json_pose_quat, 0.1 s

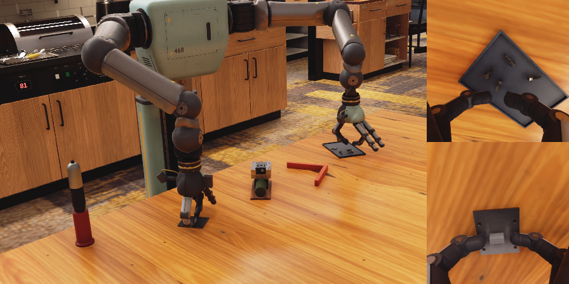R 604 -285 7, 0 0 -100, -67 74 0, 30, tips 0 -25 129, 23 102 129, 0 23 131, -23 102 130. L 464 408 24, 0 0 -100, -95 -32 0, 14, tips 0 17 129, 23 -103 129, 0 -15 131, -23 -103 129. Base. Camera 1766 -872 660, -82 47 -32, 51 86 -6
{"right": {"position": [0.604, -0.285, 0.007], "rotation": [0.002, 0.359, -0.933, -0.001], "gripper": 0.030, "thumb": [0.000, -0.025, 0.129], "index": [0.023, 0.102, 0.129], "middle": [0.000, 0.023, 0.131], "ring": [-0.023, 0.102, 0.130]}, "left": {"position": [0.464, 0.408, 0.024], "rotation": [0.002, -0.812, 0.584, -0.001], "gripper": 0.014, "thumb": [0.000, 0.017, 0.129], "index": [0.023, -0.103, 0.129], "middle": [0.000, -0.015, 0.131], "ring": [-0.023, -0.103, 0.129]}, "base": [0.000, 0.000, 0.000]}

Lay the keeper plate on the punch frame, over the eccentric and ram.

{"right": {"position": [0.604, -0.285, 0.005], "rotation": [0.001, 0.360, -0.933, -0.001], "index": [0.023, 0.103, 0.130], "ring": [-0.023, 0.102, 0.129]}, "left": {"position": [0.464, 0.408, 0.025]}}
